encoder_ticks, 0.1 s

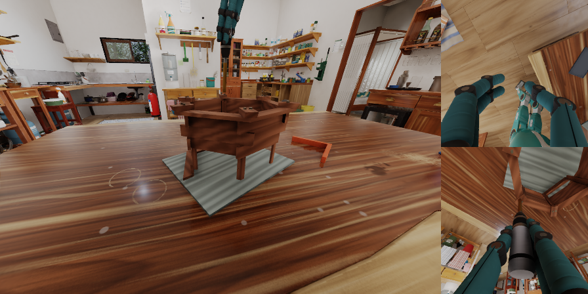R joints -37 125 72 79 -71 85 90, 530 -444 352, 30 1 -95, -26 96 -7, 18, tips 0 -9 155, 12 29 158, -12 23 157. L joints 55 105 -19 88 104 -104 133, 420 523 291, 0 0 -100, 55 -83 0, 33, tips 0 26 146, 12 -24 147, -12 -24 146. Torso joints 427. Base. Head -44 25. Camera 169 -64 233, 65 -63 -42, -69 -72 0
1626,3471,2871,2943,1241,3016,3070,18,0,-9,155,12,29,158,-12,23,157,2673,3241,1834,3055,3235,860,3566,33,0,26,146,12,-24,147,-12,-24,146,427,0,0,2048,1548,2331

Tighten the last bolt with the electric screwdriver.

1634,3497,2871,2914,1245,3035,3067,3,1,58,105,11,-30,136,-13,-28,136,2674,3240,1834,3054,3235,861,3567,33,0,26,146,12,-24,147,-12,-24,146,427,0,0,2048,1549,2331
